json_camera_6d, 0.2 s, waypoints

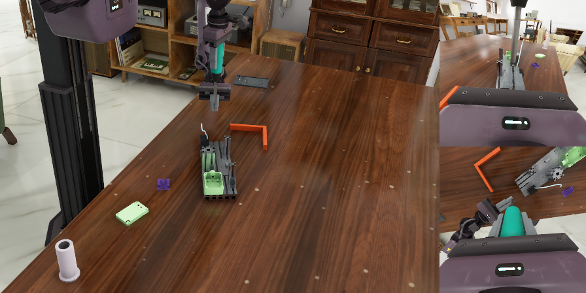R -10 -266 1475, -4 84 54, -43 47 -77, 36. L -19 -134 1573, -1 63 -78, -100 -4 -2, 2. Base. Camera 873, 4 -84 -54
{"right": {"position": [-0.010, -0.266, 1.475], "rotation": [0.900, 0.265, -0.345, -0.433, 0.473, -0.767], "gripper": 0.036}, "left": {"position": [-0.019, -0.134, 1.573], "rotation": [0.041, -0.774, -0.631, -0.999, -0.040, -0.016], "gripper": 0.002}, "base": [0.000, 0.000, 0.000]}

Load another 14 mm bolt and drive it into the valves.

{"right": {"position": [-0.010, -0.268, 1.475], "rotation": [0.901, 0.265, -0.345, -0.433, 0.473, -0.767], "gripper": 0.026}, "left": {"position": [-0.016, -0.138, 1.569], "rotation": [0.041, -0.774, -0.631, -0.999, -0.039, -0.016], "gripper": 0.000}, "base": [0.000, 0.000, 0.000]}
